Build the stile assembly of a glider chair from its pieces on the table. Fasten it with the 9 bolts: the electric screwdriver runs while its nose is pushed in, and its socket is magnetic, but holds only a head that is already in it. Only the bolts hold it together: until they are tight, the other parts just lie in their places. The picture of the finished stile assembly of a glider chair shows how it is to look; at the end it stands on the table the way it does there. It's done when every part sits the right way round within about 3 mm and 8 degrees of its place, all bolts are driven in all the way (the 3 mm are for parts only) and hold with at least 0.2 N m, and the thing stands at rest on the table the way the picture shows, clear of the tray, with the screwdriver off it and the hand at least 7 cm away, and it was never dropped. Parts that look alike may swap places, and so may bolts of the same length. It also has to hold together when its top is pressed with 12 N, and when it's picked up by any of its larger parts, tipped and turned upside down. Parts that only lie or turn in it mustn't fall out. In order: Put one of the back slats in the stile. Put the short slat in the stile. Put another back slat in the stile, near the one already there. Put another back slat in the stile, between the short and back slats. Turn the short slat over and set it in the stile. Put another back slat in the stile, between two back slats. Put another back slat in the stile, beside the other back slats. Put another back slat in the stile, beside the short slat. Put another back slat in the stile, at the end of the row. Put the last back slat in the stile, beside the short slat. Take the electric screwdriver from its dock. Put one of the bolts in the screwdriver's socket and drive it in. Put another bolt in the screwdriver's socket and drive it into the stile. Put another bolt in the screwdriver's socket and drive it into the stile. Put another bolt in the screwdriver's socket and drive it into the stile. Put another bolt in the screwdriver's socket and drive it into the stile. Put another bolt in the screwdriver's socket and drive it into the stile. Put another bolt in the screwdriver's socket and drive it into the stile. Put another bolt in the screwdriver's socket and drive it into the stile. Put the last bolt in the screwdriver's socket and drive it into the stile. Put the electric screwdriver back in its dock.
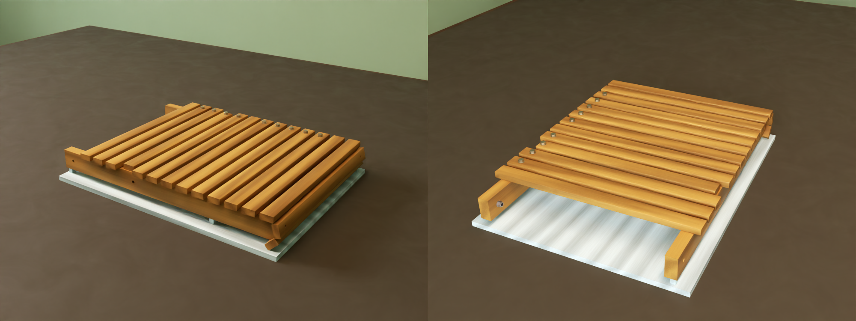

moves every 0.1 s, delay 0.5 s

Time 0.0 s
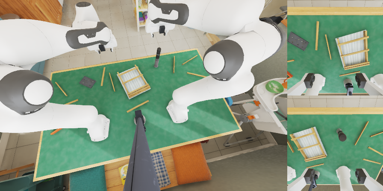C569 R528626418500600500598500520080e574556307 L428641394500600500598500520080e406557280

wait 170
L500501500500500500490
L498507499500501501500
L495515498500502503500
L491526497500502505500
L488537495500503507500
L486546494499505509500
L484550493499505510500
L483552493500505510500
L482552493500505510500
L483552492499505510500
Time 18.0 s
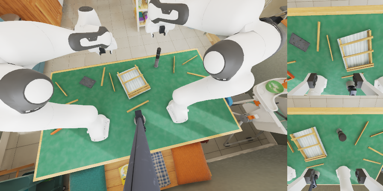C569 R528626418500600500598500520080e574556307 L425649393495600500598505517070e406557282

L483552492499505510500
L485550493500505510500
L486548494499505509500
L489542496499504507500
L492535497500503504500
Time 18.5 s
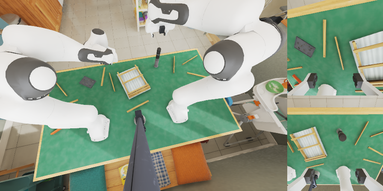C569 R528626418500600500598500520080e574556307 L416676389477597499597523508070e403560295

L496525498
L498517499
L500508501
hold
hold
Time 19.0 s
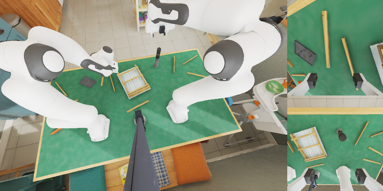C569 R528626418500600500598500520080e574557307 L409700386462592499592538500070e400568312

hold
hold
L500500500500500501500
hold
hold
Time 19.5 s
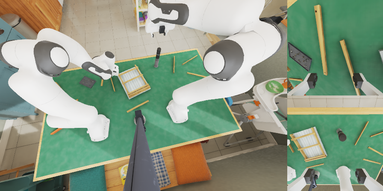C569 R528626418500600500598500520080e574556307 L408707386461592500592539499070e400570316

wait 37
L498500500500500498460
L494501502500500496460
L488503504500499493460
L483504506500499489473
L478505508500500485500
L474506510500500483500
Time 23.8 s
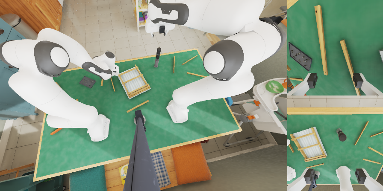C569 R528626418500600500598500520080e574556307 L408707386461592500592539499070e400570316

L473508510500499483500
L476509509501499485500
L483514506501500489500
L490519503500500493500
L496521501
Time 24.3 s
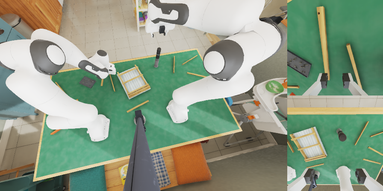C569 R528626418500600500598500520080e574556307 L400708389479598499598521499029e391571317

L498517500
L500511500
L500508500
L501506501
hold
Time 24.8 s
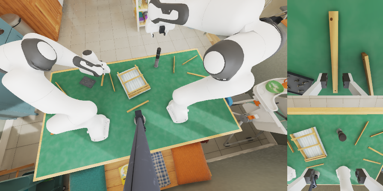C569 R528626418500600500598500520080e574556307 L391716392500600499600500499029e380577322

hold
hold
L500500499500500500471
hold
hold
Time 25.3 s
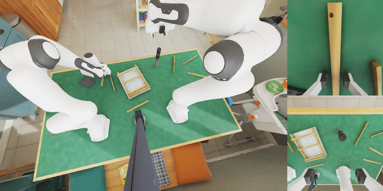C569 R528626418500600500598500520080e574556307 L391721392500600499600500500029e380580325

hold
hold
hold
hold
hold
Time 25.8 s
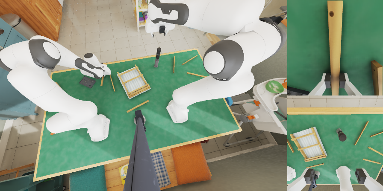C569 R528626418500600500598500520080e574556307 L391721392500600499600500500014e380580325

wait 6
R499500500500500500460 L500499500
R496500499500499502460 L500493500
R491500497499498505460 L500486500
R483501494498497509460 L500479500
R476501492498496513473 L501475501500500499500
R471501490498495516500 L502471501501500497500
R468501490498495518500 L504469500501501495500
R467502489498494519500 L507462500501502492500
R466501489498494519500 L510454501502502488500
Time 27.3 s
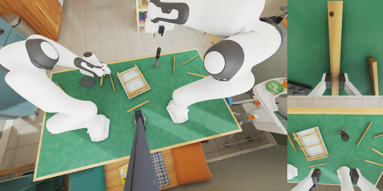C569 R524626416493600499597508523043e574556307 L391716392500600500600500500014e381576321

R466501489499495519500 L511449502503503486500e510480463
R466501490499495519500 L512449501503503485500
R466501490499495519500 L513448501503503485500
R466501489500495519500 L514447501503503484500
R466502488500495519500 L516447501503504483500
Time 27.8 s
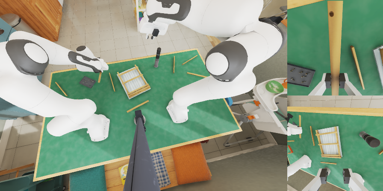C569 R507627411462592493587538532030e575556307 L394697392512599503599488497014e383567307

R467501489500496520500 L517448502504504482500
R467501489500496520500 L517449502505504482500
R467501489501497520500 L516451502506504481500
R467501489501497519500 L516455502506504481500
R467501490501497519500 L515459503506503481500
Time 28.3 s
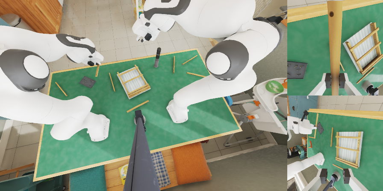C569 R489627405434574487566565539030e575557309 L401669393539592508592462490014e401559290

R467500490502497520500 L515463503506503481500
R467501490502498520500 L515466502506503481500
R467500490502499520500 L515470502506503482500
R467501489502499520500 L515473502506503482500
R469500489502499519500 L515477501507502481500
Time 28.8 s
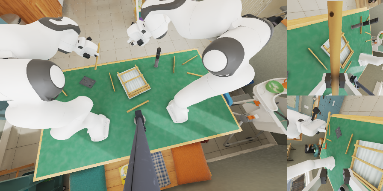C569 R471628400414548483537582543030e571557314 L410645394567573513574436479014e411558283

R470501490501499518500 L514481501507502481500
R471500491501499515500 L514484501507502482500
R473501492501500510500 L513488502507501482500
R478499494500500506500 L514492501507501482500
R484501496 L514495501506501483500
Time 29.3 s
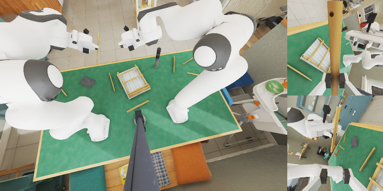C569 R454628394403516481505588548030e564559322 L418630394587546517549419467014e409558282

R491500498 L511497501505500485500
L509498501505500488500
L506499500504500491500
R500500500 L504500500502500495500
L502500500500500497500
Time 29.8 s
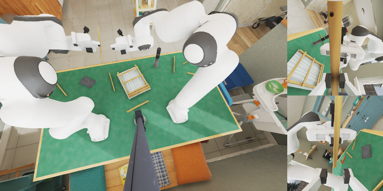C569 R441628391402500480490587549030e557561328 L425624395597514518521413455014e403558285

L501500500500500499500
hold
hold
hold
hold
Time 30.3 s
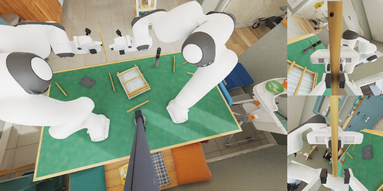C569 R440628390402500480490587548030e557561328 L428623395598499519509414450014e400558288

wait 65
R500500500500500500495
R496500499
R491500498
R485500497
R482499497
R483500496
R486499496
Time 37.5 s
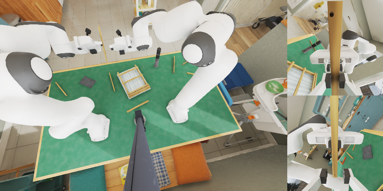C569 R440628390402500480490587548025e557561328 L428623395598499519509414450014e400558288

R490501497
R492500498
R495500499
hold
hold
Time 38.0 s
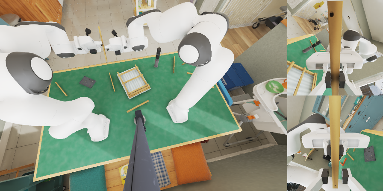C569 R432628389402500480490587548025e553563330 L428623395598499519509414450014e400558288

R500500500501501500475
hold
R500500500500500500500
hold
hold
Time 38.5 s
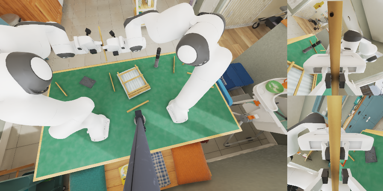C569 R429628388402500480490587548025e552563330 L428623395598499519509414450014e400558288

hold
hold
hold
hold
hold
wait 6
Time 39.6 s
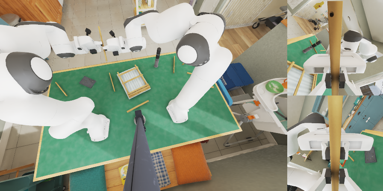C569 R429628388402500481490587549014e552563330 L428623395598499519509414450014e400558288

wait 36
L500500500500500500516
hold
hold
hold
hold
hold
L497500499
L491500498
L483500496
L475502495
L470505493498500502540
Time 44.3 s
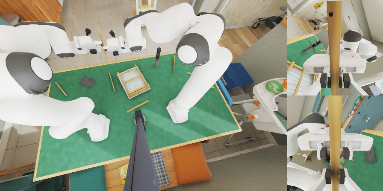C569 R429628388402500481490587549014e552563330 L428623395598499519509414450030e400558288

L466510490495499504500
R501501500501500499500 L464515487493498506500
R503504499503500498500 L459521484491497508500
R506508498505499496500 L456525483490497509500
R510513496508499493500 L455526482489497509500
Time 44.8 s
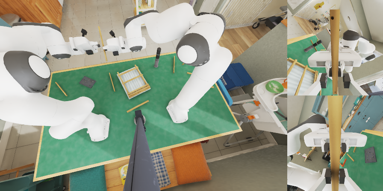C569 R429628388402500481490587549014e552563330 L418624393598501519510413451030e397558288

R513517496511499491500 L456527482489496510500
R515520495514498489500 L456526482489496510500
R516522494514497488500 L456526481490495510500
R516522494514497488500 L455527482490495510500
R517523494514496488500 L454527482490495510500
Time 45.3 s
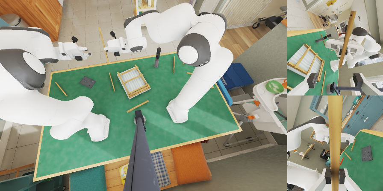C569 R432631387402507480495583555014e553563329 L396635385596517523524409467070e394558287

R516522494514496488500 L454526482489494509500
R516522494514495488500 L454525482490493509500
R517523494514494487500 L454526483490493510500
R518523495513494487500 L454527483490493510500
R517522494513494488500 L455526483491493509500
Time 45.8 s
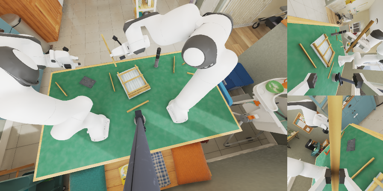C569 R441643384407532481507566575014e556561325 L373650375588538527542410487070e388559286

R517522494513493488500 L455525482491492509500e481505498
R517522494512492487500 L455525482491492510500
R518522494512492487500 L455526482491492510500
R518523494512492487500 L455526483492491509500
R517522494511491487500 L454526482492491509500
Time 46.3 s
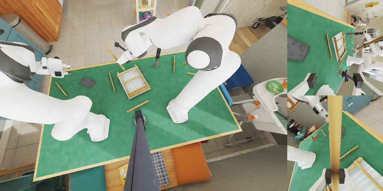C569 R450655381419556483511542590014e557560322 L348663365577557529557418510070e379561287

R518522494510491487500 L454526482492491510500
R518522495510490487500 L455526482493490510500
R518523495509490487500 L455526483493490510500
R518522494509490487500 L454526483493490510500
R519521494508489487500 L454526483494490510500
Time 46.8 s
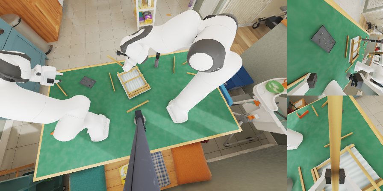C569 R459667378437577487503519598014e557560321 L324677356562573530566431531070e369564286

R519521494508489487500 L454525483494489509500e478514499
R519522495507489487500 L456524484494490509500
R518522494506488487500 L461524485495491509500
R518522495506488486500 L473525490497493507500
R518522494506488487500 L484524494499496504500
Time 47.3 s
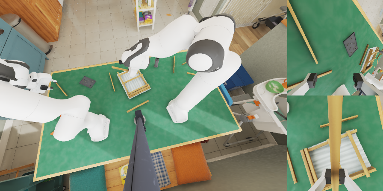C569 R469678375460591491486504599014e556560321 L299690346543585529568448551070e358570287

R517521495505489488500 L493519498499498502500
R514521496503491489500 L498513500
R511522497502493491500
R508523498502495494500
R504523499501497497500
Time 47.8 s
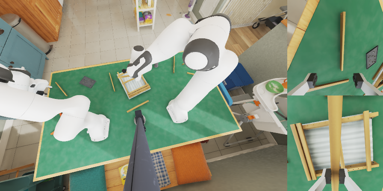C569 R479690372485599496465498594014e554561324 L282703339529592528566460564070e348577287

R502522500 L500500500
R501518500
R500512500
R499506500
hold
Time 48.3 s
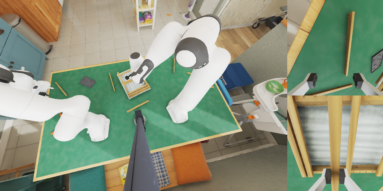C569 R484702371499600500454500589014e547565329 L282706339528592527566461565070e346579288

R500500500
hold
hold
hold
hold
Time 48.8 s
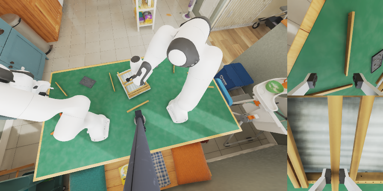C569 R484708371499600499454500589014e543567332 L282706339528592527566461565070e346579288

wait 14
R499502500
R498505499
R498506499
R498504499
R499503500
hold
R500502500
hold
hold
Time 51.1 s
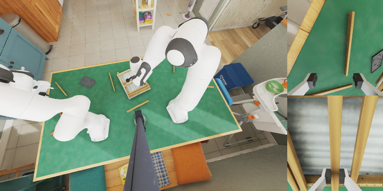C569 R484710371499600499454500589014e542569333 L282706339528592527566461565070e346579288

hold
hold
hold
hold
hold
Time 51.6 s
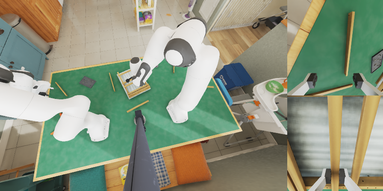C569 R483711370499600499454500589014e541569333 L282706339528592527566461565070e346579288

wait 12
R500501500
hold
R500502500
hold
hold
hold
hold
hold
R500500500500500500514
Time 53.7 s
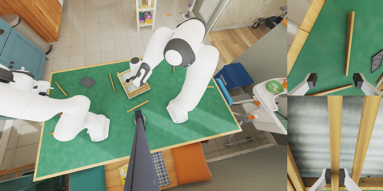C569 R483711371499600499454500589014e541569334 L282706339528592527566461565070e346579288

R500500500500500500505
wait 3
R500497500
R500493500500500500515
R501487500
R502484501
R503479502
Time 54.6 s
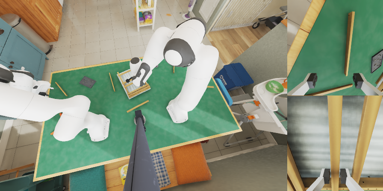C569 R483711371499600499454500589019e541569334 L282706339528592527566461565070e346579288

R504477502
R503479502
R502486501
R501493501
R500497500
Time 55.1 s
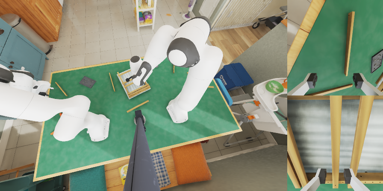C569 R484706371499600499454500589034e546566330 L282706339528592527566461565070e346579288

hold
R500500500
hold
hold
hold
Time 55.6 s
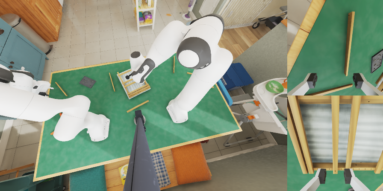C569 R485698371499600499454500589034e551563326 L282706339528592527566461565070e346579288

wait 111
L499500501500500500460
L498501506499500502460
L497501513497500503460
L495502523494500505460
L492503531492499508470
L490504539490499510500
L488503543489499511500
L489504543489499511500
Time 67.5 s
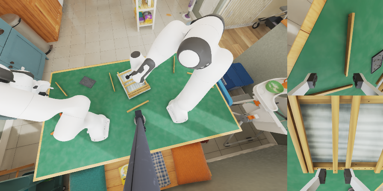C569 R485698371499600499454500589034e551563326 L281707341526593526566463565057e346580290

L489505540490500511500
L491509531492500509500
L494513521495500506500
L496517510497500503500
L499519504
